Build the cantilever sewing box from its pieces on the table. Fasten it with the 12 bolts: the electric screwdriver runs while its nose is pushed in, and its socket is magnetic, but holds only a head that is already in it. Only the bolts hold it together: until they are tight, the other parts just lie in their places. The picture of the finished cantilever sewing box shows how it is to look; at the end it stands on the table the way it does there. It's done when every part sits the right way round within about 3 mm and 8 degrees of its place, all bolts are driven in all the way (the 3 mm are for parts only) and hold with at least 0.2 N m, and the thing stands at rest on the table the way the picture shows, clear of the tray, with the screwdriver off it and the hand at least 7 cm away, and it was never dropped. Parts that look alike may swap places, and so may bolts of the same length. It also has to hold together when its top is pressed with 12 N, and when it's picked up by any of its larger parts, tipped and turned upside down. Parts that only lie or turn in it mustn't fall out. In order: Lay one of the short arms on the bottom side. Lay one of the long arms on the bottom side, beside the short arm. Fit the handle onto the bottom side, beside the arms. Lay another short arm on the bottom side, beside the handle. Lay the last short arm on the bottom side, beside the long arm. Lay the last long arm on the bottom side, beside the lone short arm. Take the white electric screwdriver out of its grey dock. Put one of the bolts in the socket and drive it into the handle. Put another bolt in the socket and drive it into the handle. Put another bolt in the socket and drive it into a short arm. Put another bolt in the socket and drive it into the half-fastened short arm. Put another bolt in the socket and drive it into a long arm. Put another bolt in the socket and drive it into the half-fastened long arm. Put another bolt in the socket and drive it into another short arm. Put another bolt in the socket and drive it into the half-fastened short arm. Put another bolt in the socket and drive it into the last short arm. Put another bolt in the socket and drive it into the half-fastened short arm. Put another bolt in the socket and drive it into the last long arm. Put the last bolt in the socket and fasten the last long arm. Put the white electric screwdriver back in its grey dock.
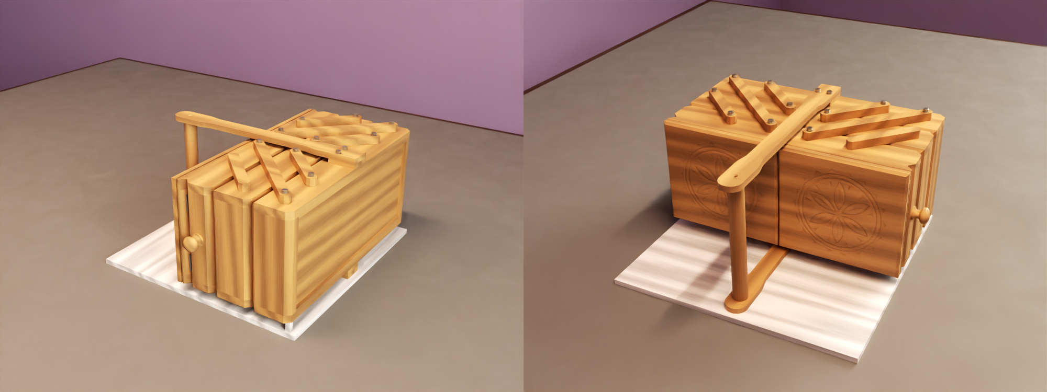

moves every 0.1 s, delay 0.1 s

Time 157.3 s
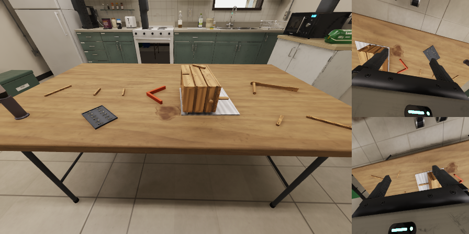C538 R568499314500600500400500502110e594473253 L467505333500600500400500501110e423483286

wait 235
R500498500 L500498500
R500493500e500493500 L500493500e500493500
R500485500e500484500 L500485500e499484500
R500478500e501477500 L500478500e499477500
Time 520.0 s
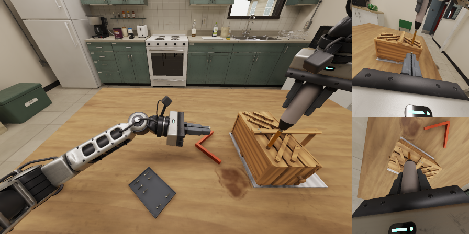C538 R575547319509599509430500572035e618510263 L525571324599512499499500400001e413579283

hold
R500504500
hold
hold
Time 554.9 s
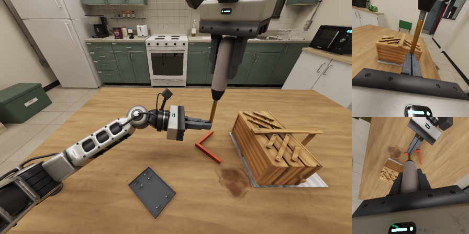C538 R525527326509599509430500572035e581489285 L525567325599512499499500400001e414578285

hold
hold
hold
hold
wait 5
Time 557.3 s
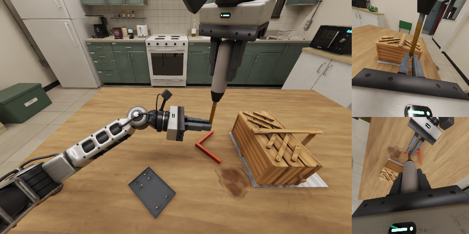C538 R525528326508599509430499572035e582489285 L524567325599511499499500400009e413579284

R512499496 L483507499505501504500
R519500492 L480506498510502507500
R530501489 L480510497516504510500
R539502486 L480516495522506514500
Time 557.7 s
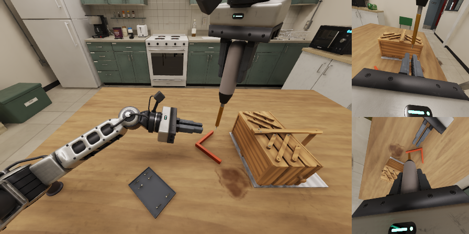C538 R533529323509599509430500572035e589491282 L516571324598521498495514401007e407576282

R545503483e538510476 L480520494526508517500
R547503482 L480521493528511518500
R548503481 L480522493528513519500
R549504481 L480522494528515520500
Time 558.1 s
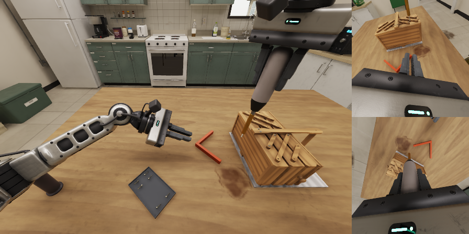C538 R553530316509599509430500572035e606497272 L508580322589546498473547416007e401570283

R547504482e531519470 L480523493527517520500
R543505484 L479523493525519520500
R535508487 L479522494524521520500
R525511491 L479521494522523520500
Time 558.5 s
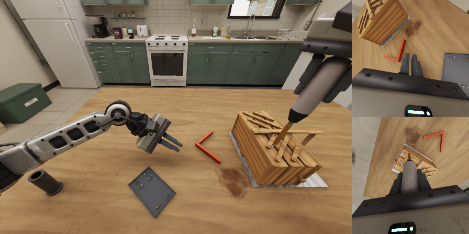C538 R572534309509599509430499572035e618506260 L499589319570571498438560450007e399564285

R515512494 L478521494520525520500
R507511497 L478521494518526520500
R502507499 L479521493516527520500
R500504500 L479520493514528520500
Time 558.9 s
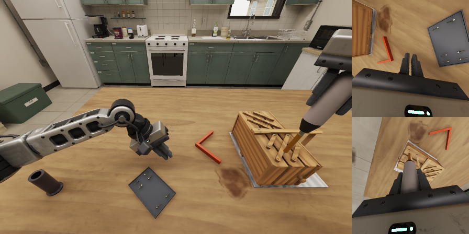C538 R576539307509599509430500572035e621510257 L490598316545589498411545494007e400560288

L478519493512529520500
L478519494510529520500
L479519494508528519500
L480519495505526517500
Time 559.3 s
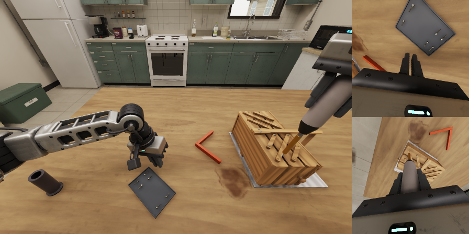C538 R576539308509599509431500572035e621510257 L481607313517598499409516539007e403557291

L484518496503522514500
L488519497502516511500
L493517498501510507500
L496514499
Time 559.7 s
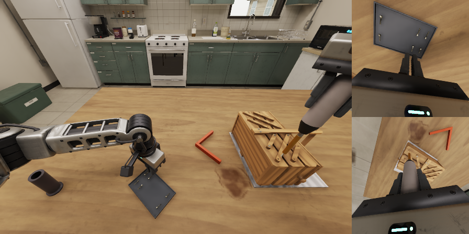C538 R576539308509599509431500572035e621510257 L475615312501600500420500561007e405557293

L499509500500501501500
L500505500
hold
hold
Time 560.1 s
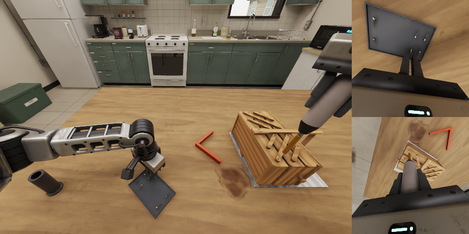C538 R576539308509599509430500572035e621510257 L475617312500600500421500561007e406558293

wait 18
L500501500
R499500500 L499501499
R499501500 L499502499
R500503500 L499503498
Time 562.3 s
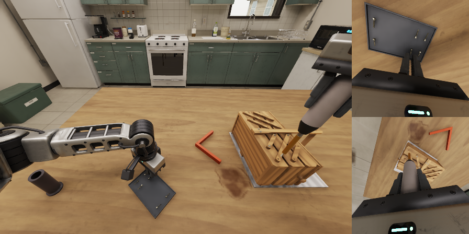C538 R576539308509599509430500572035e621510257 L475618312500600500421500561007e406558293

R500503500 L499504498
R499504499 L499503498
R499503499 L499503499
R500502500 L499504500
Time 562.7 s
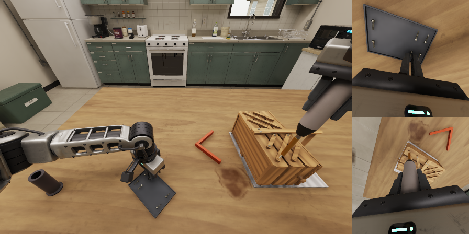C538 R576541307509599509430500572035e621511257 L475619311500600500421500561007e405559292

R500501500 L499504500
R500501500 L500503500
R500501500 L500503500
hold
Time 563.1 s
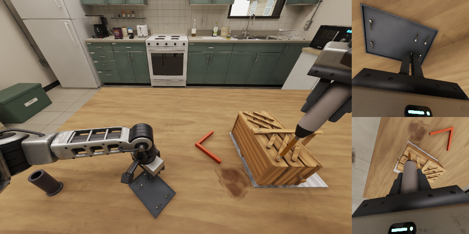C538 R576542308509599509431500572035e621511257 L474621311500600500421500561007e405559292

R500500499 L500501500500500500493
R500501500
R500502500
hold
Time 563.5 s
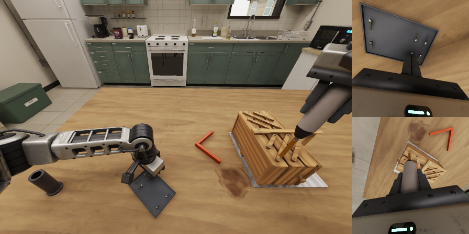C538 R576543308509599509430500572035e621512257 L474621311500600500421500561001e405559292

hold
R500499500
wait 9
R500500500 L500500499
R500502500 L501499499
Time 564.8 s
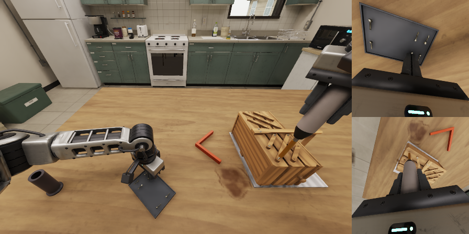C538 R576544308509599509430500572035e622512256 L474620311500600500421500561001e405559292

R500504499 L501495499500500499500
R500504499 L502490500500498498500
R500504500 L505486501499494496500
R500505500 L509483502499489493500
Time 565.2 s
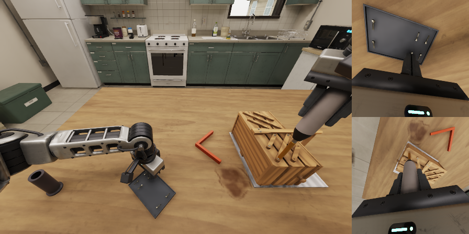C538 R576545307509599509431499572035e622513256 L475618311502600500420501559001e405558292

R500506500 L514482503498483489500
L519481504496477485500
L523481505494474483500
L525481506492472481500
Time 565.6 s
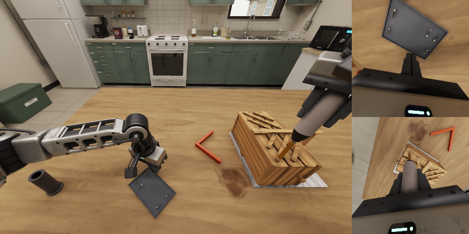C538 R576546308509599509431500572035e622513256 L482610312520598499408519535001e402559290

L525481507490471480500
R501504500 L525480507488471480500
L525479506485473481500
L526479506483474480500
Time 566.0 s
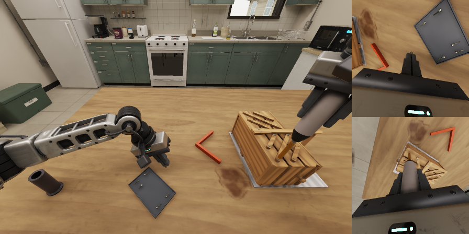C538 R576546308509599509431499572035e622513256 L494600315550586498414550485001e401562287

L526479507482475480500
L526479508480476480500
L525478507478477481500
L525478506476479481500
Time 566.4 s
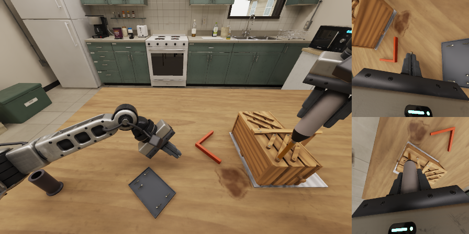C538 R576546308509599509431499572035e622513256 L505591318574567498444559442001e402568285

L524478506475481480500
L524478506474483480500
R500504500 L523477506473486481500
L522477506472488481500
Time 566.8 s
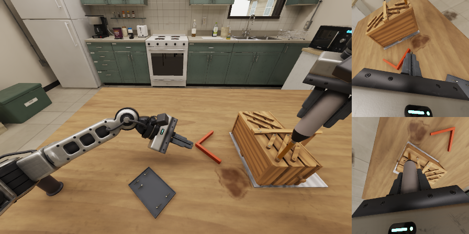C538 R576546308509599509431499572035e622513256 L514583321589545498475545415001e407574283

L521478507473490482500
R501504500 L520480506474491483500
L516484504479494486500
L511488504484496490500
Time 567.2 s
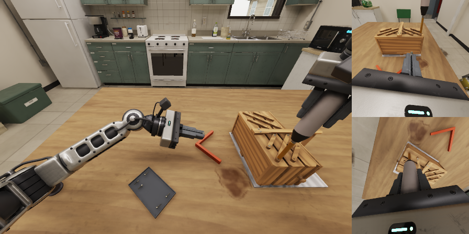C538 R576546308509599509431499572035e622513256 L522574323598520498496512401001e413581282

R500504500 L507493503491498494500
L504497501496499497500
hold
L501500500499500500500
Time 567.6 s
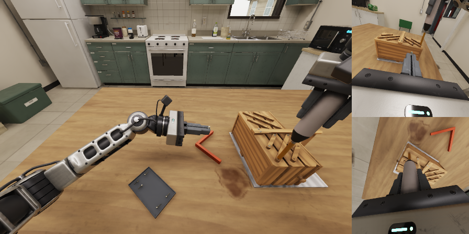C538 R576546308509599509431500572035e622513256 L525571324599512499499500400001e415582282

hold
L500500500500500500500
R501504500
hold
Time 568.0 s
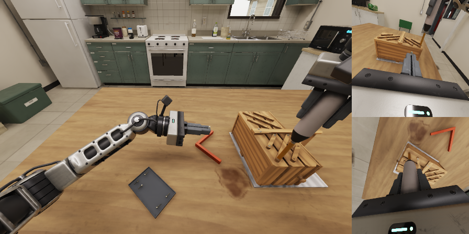C538 R576547308509599509431500572035e622513256 L525571324599512499499500400001e415582282

hold
R500504500
hold
hold
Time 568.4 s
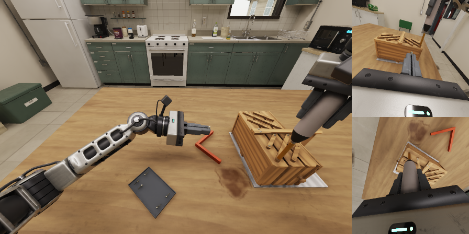C538 R576547308509599509431500572035e622513256 L525571324599512499499500400001e415582282

R501504500
hold
hold
R500504500
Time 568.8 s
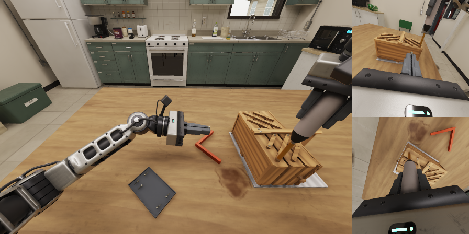C538 R576547308509599509431499572035e622514256 L525571324599512499499500400001e415582282

hold
hold
hold
hold
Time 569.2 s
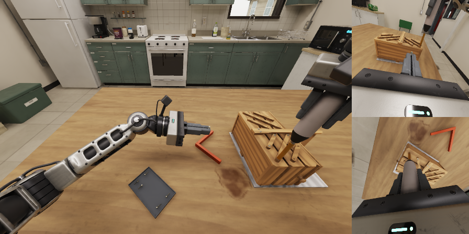C538 R576547308509599509431500572035e622514256 L525571324599512499499500400001e415582282

hold
hold
hold
R501504500
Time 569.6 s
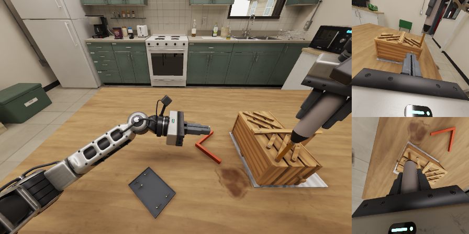C538 R576547308509599509431500572035e622514256 L525571324599512499499500400001e415582282

hold
R500504500
R500504500
hold
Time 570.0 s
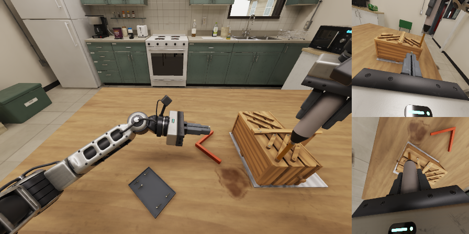C538 R576547308509599509431500572035e622514256 L525571324599512499499500400001e415582282

hold
hold
hold
hold
